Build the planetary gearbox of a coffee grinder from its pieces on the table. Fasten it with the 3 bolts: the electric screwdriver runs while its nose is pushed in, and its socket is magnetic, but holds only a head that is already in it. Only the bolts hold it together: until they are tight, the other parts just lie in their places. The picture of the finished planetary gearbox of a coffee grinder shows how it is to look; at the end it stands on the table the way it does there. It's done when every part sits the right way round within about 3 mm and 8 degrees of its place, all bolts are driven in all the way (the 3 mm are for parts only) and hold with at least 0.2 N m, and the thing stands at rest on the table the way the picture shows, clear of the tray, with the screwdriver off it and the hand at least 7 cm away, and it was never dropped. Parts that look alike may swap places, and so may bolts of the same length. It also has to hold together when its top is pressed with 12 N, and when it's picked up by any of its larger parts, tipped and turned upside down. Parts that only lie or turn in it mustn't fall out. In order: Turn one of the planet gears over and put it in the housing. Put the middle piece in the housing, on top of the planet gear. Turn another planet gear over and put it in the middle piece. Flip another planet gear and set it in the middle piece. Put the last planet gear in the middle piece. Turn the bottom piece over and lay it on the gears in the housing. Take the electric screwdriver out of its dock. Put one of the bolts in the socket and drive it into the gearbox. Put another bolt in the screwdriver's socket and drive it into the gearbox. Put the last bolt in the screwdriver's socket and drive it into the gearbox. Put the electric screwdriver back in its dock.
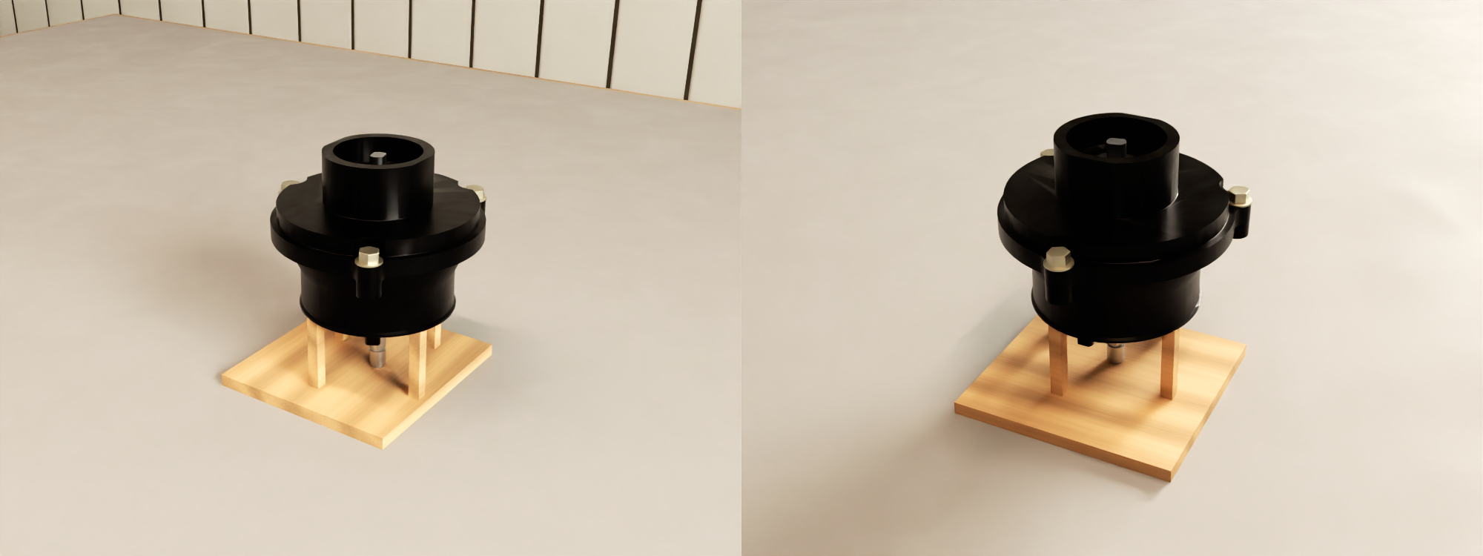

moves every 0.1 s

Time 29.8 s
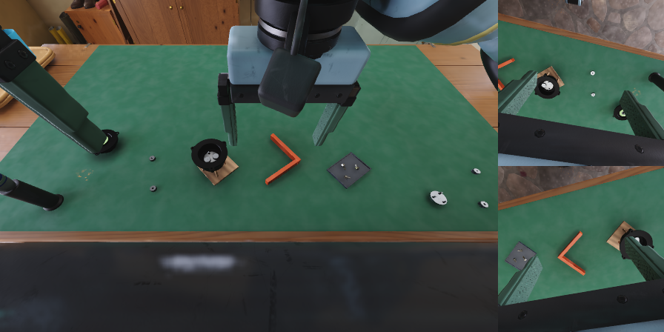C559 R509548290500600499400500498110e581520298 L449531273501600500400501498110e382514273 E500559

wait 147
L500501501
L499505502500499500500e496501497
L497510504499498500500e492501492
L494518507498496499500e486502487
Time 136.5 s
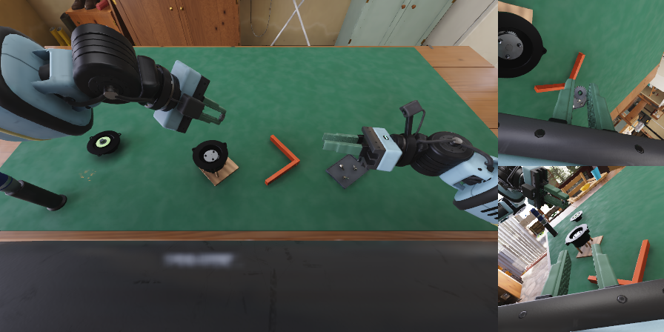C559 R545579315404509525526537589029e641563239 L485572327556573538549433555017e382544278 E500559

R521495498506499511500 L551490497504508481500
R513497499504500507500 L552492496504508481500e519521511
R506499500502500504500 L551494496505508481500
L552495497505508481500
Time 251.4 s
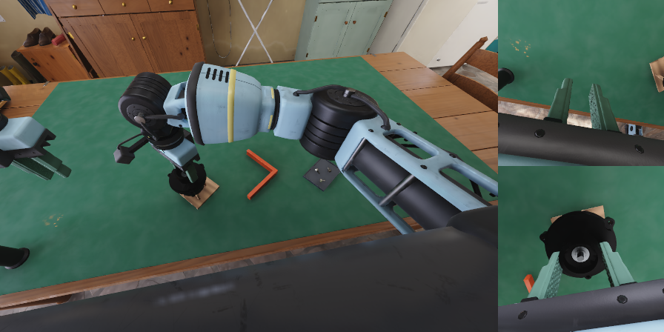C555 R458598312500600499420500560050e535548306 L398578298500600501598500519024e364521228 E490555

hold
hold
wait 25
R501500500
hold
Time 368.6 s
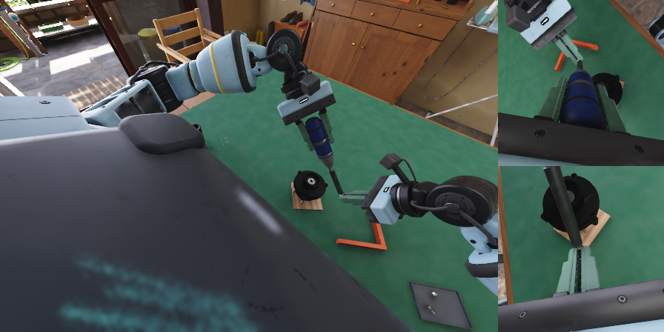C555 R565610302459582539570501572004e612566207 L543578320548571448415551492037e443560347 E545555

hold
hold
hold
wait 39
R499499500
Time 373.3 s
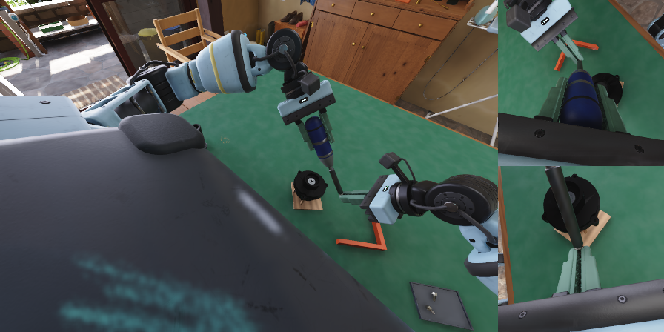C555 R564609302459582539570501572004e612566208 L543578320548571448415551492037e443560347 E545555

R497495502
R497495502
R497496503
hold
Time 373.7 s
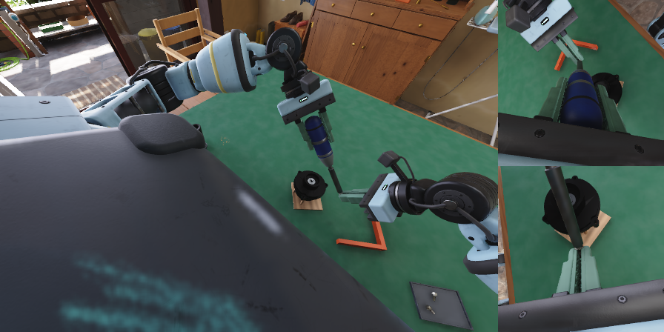C555 R564609303459583539570501572004e612565208 L543578321547571448414551492037e443560347 E545555

R497497501
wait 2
R499496501
hold
R499497502
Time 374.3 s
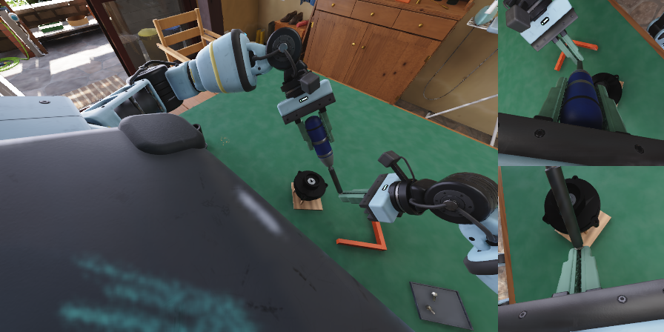C555 R564609302459583539570501572004e612565208 L543578320547571448414551492037e443560347 E545555

R498497502
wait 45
R497496502
hold
R497495503
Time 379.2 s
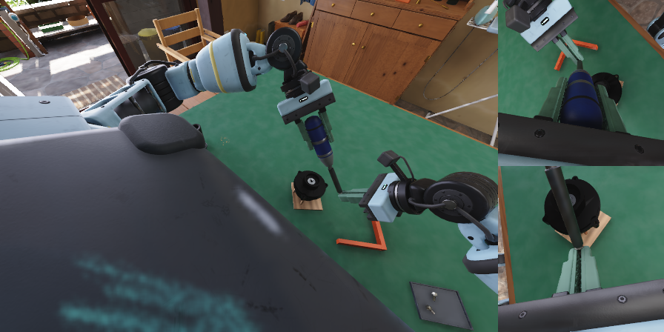C555 R564609303459583539570501571004e612565209 L543578321547571448414551492037e443560347 E545555

hold
hold
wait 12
R498497501
R499498500
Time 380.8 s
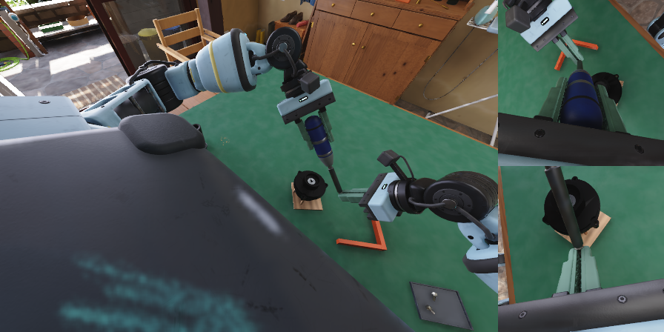C555 R564609303459583539570501571004e612565209 L543578321547571448414551492037e443560347 E545555

R500498500
R500498500
R500499499
hold
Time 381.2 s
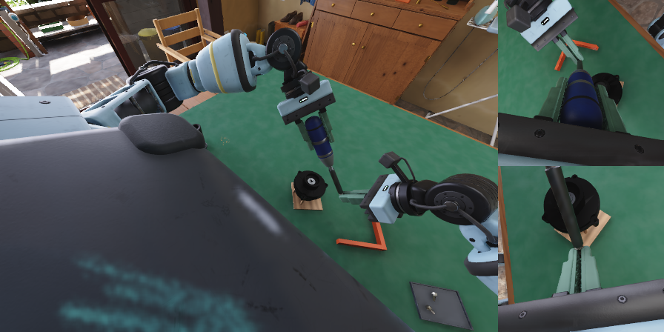C555 R564609302459582539570501572004e612566208 L543578320548571448415551492037e443560347 E545555

R499499500
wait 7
L501500499500499500500
L501500499497496502500
L501501499495492505500
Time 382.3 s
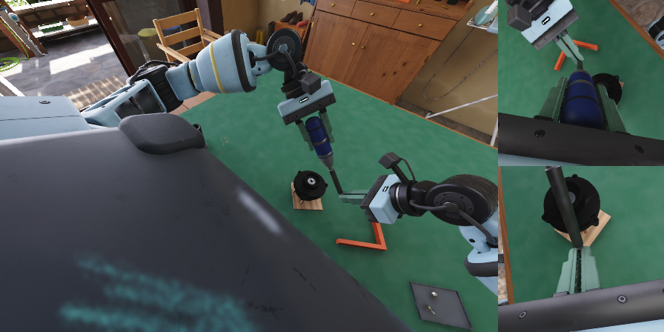C555 R564609302459582539570501572004e612566208 L543578320548571448414550489037e443560347 E545555

L501501499492488507500
L500500499490485509500
L501500499489483510500
L501500499490484510500
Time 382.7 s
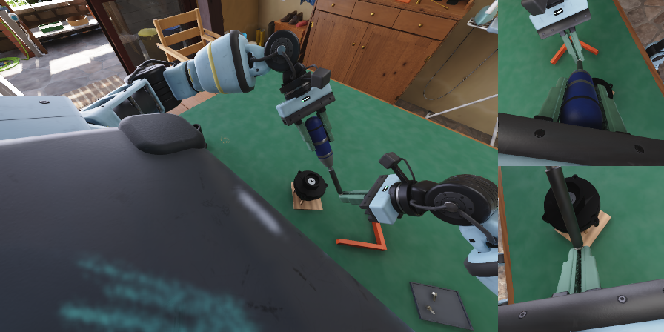C555 R564609302459582539570501572004e612566208 L543578320549570449413535465037e442559347 E545555

L501500499492488508500
L501500499495493504500
L500500499501502498500
L500500499507511493500
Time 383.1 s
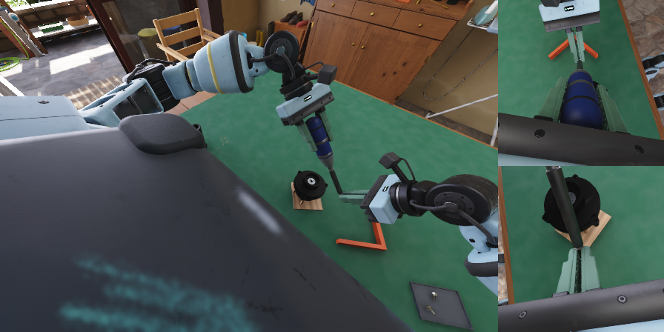C555 R564609302459582539570501572004e612566208 L544578320550570449415528455037e441559347 E545555

L500500499510516490500
L500500499511517489500
L500500499511517489500
L501500499511517489500
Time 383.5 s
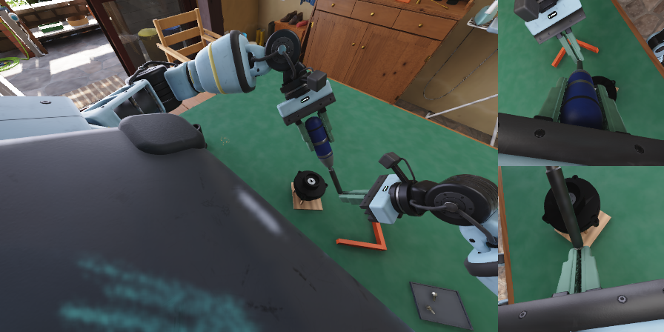C555 R564609302459582539570501572004e612566208 L543578320548571449413546481037e443560347 E545555

L501500499510517489500
L500501499510517489500
L500501499511517488500
L500501499511517488500
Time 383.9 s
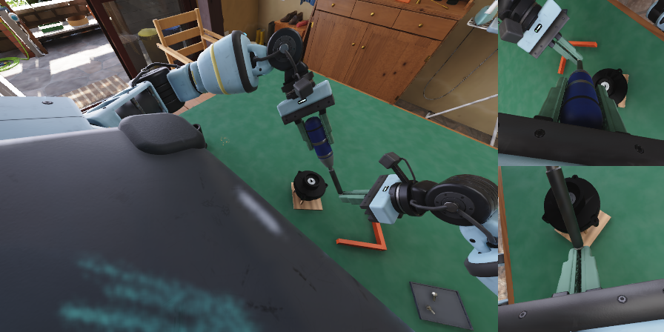C555 R564609302459582539570501572004e612566208 L543578320546572449420559511037e444561347 E545555

L500500499510517489500
L501500499509515490500
L501500499504507495500
L500500499498498501500e499497501
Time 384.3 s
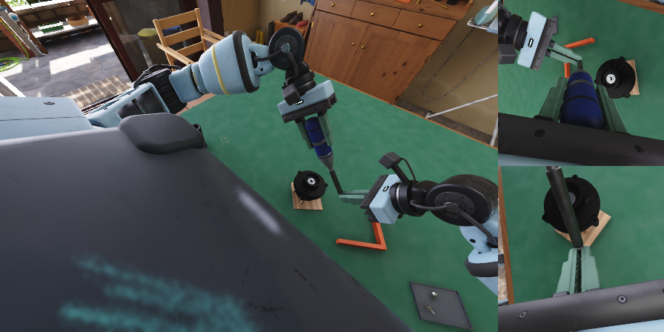C555 R564609302459582539570501572004e612566208 L543578320545573449432565533037e445562346 E545555

L500500499493490506500
L501499499490486509500
L501499499489484510500
L501500499490484510500
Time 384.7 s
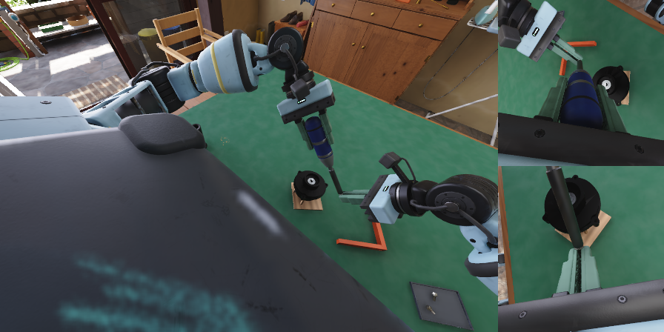C555 R564609302459582539570501572004e612566208 L543578320546572448420559510037e444560347 E545555

L501500499491487508500
L501500500493490506500
L501500500496494503500
hold
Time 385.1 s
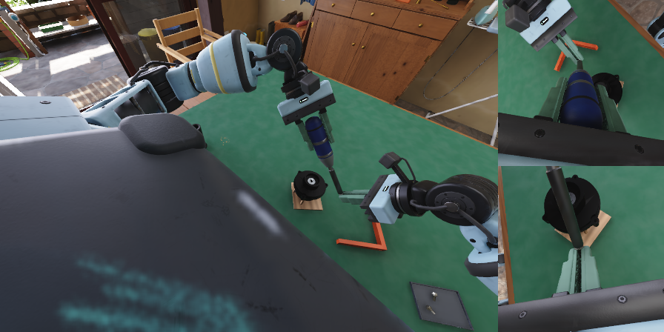C555 R564609302459582539570501572004e612566208 L543578320547571448414551492037e443560347 E545555

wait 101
R500500500
hold
R501501499
hold
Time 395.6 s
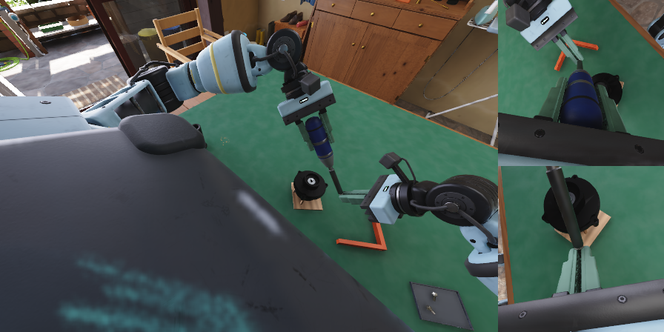C555 R564609302458582540570501572004e612566207 L543578320548571448414551492037e443560347 E545555

R500501499
hold
L500499500
R500500499
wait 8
R500501499
hold
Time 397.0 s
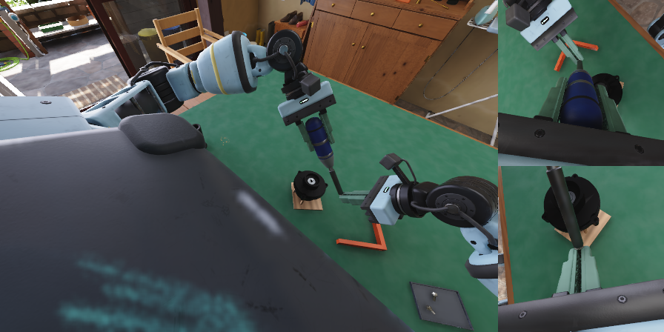C555 R564610302458582540570501572004e612566207 L543578320547571448414551492037e443560347 E545555

hold
R500500500
hold
hold
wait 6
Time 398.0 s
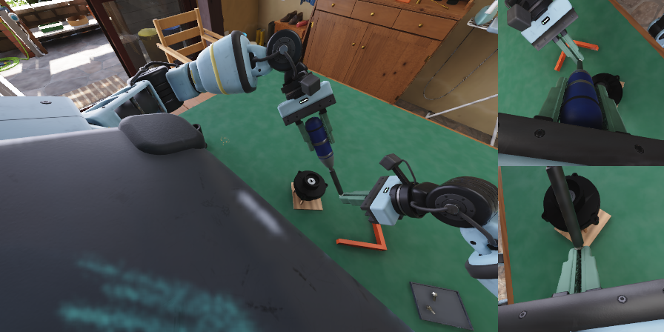C555 R564610302458582539570501572004e612566207 L543578320548571448415551492037e443560347 E545555

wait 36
R501501499
hold
R502502498
R504502496
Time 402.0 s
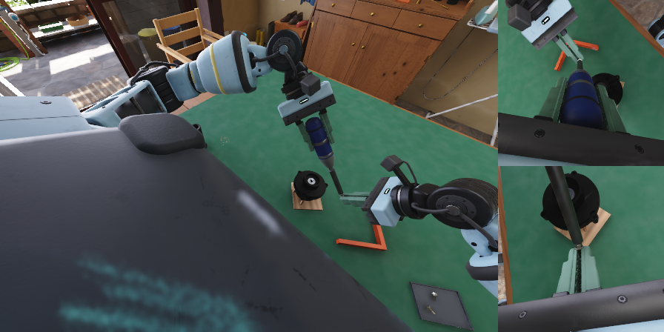C555 R565610301458582540570501572004e612566206 L544578320548571448415551492037e443560347 E545555

R504501495
R504500496
R504500497
R503502498
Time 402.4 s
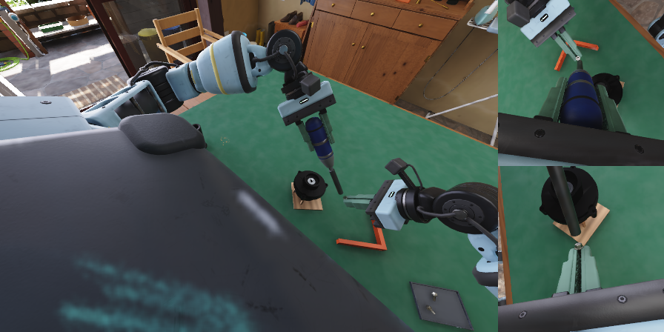C555 R567611299458582540570501572004e613566204 L543578320548571448415551492037e443560347 E545555

R501502498
hold
hold
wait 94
R500500501501500501500
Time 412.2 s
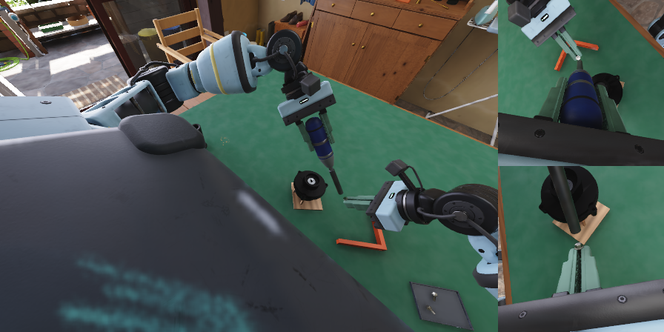C555 R567611299458582540570501572004e613567204 L543578320548571448415551492037e443560347 E545555

R499500501502500502500
R499501501504499504500
R498501502506499505500
R497502503506500506500
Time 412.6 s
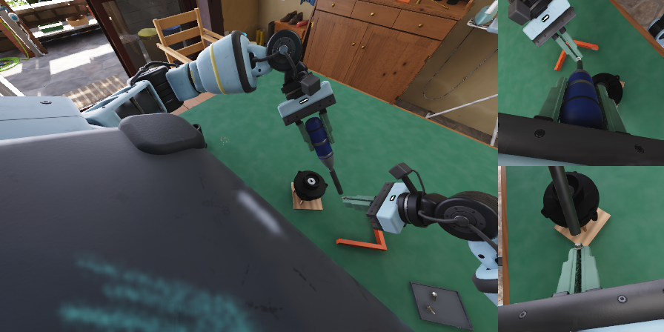C555 R566611300453576545569501572004e613569201 L543578320548571448415551492037e443560347 E545555

R496502504506500506500
R497501504505500505500
R498500503504500504500
R498499501503500502500
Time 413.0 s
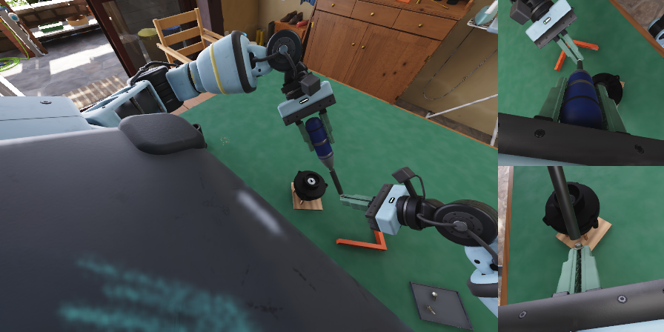C555 R565612302448569549569501572004e612573199 L543578320548571448415551492037e443560347 E545555

R499498500501500501500
hold
hold
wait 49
R499500500
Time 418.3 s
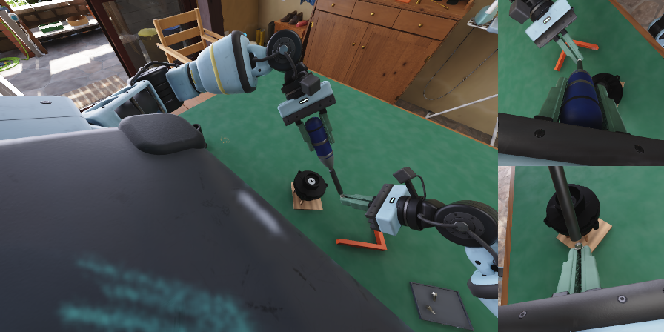C555 R565611302447569550569501572004e612573199 L543578320548571448415551492037e443560347 E545555

R499499501
R498498501
R498498501
R498498501
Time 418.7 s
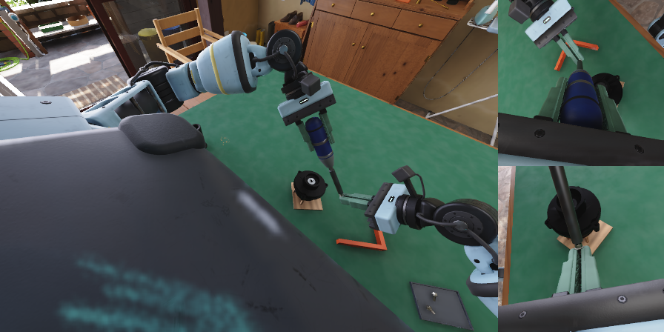C555 R564611302447569550569501572004e612573200 L543578320548571448415551492037e443560347 E545555

R499497501
R499497501
R498498502
R498498502
